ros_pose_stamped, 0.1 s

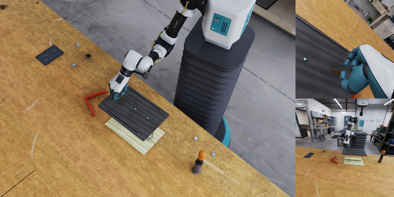R 483 -321 203, 3 -1 -100, 97 -24 3, 5, tips 17 32 107, 18 62 108, 6 43 74, -10 40 66, -22 39 59. Base. Camera 1392 247 1703, -53 -24 -81, -47 88 5
pose: {position: {x: 0.4825, y: -0.3212, z: 0.2032}, orientation: {x: 0.786, y: 0.618, z: 0.009, w: 0.012}}
gripper: {position: 0.0051}
thumb: {thumb_x: 0.0173, thumb_y: 0.0323, thumb_z: 0.1066}
index: {index_x: 0.0180, index_y: 0.0617, index_z: 0.1084}
middle: {middle_x: 0.0060, middle_y: 0.0430, middle_z: 0.0738}
ring: {ring_x: -0.0096, ring_y: 0.0401, ring_z: 0.0658}
little: {little_x: -0.0216, little_y: 0.0389, little_z: 0.0591}
base: {forward: 0.0000, left: 0.0000, turn_left: 0.000}

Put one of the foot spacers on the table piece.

pose: {position: {x: 0.4826, y: -0.3213, z: 0.2036}, orientation: {x: 0.786, y: 0.618, z: 0.009, w: 0.012}}
gripper: {position: 0.0071}
thumb: {thumb_x: 0.0173, thumb_y: 0.0303, thumb_z: 0.1066}
index: {index_x: 0.0170, index_y: 0.0637, index_z: 0.1084}
middle: {middle_x: 0.0058, middle_y: 0.0432, middle_z: 0.0738}
ring: {ring_x: -0.0096, ring_y: 0.0401, ring_z: 0.0654}
little: {little_x: -0.0215, little_y: 0.0389, little_z: 0.0592}
base: {forward: 0.0000, left: -0.0002, turn_left: 0.000}
